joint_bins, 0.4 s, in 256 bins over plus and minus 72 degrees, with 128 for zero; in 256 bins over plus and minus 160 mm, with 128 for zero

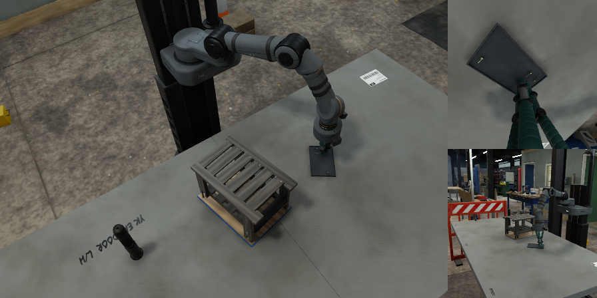R joints -23 -1 69 78 4 39 40, 588 273 19, -6 13 -99, -63 -77 -6, 5. Torso joints 801. Base. Camera 1176 -459 1242, -54 26 -80, 53 84 -8

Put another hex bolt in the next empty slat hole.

128 128 128 128 129 127 127 26 128 128 128 128
